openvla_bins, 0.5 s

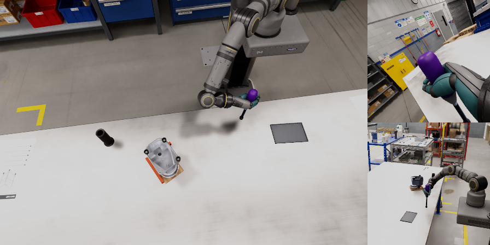R 304 -113 853, 77 -45 45, 62 70 -37, 0, tips 13 37 102, 18 48 103, 3 38 103. Base. Camera 870, -4 -46 -89

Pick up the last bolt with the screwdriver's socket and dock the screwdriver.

132 125 117 128 128 128 0 128 128 128 128 128 128 128 128 128 128 128 128
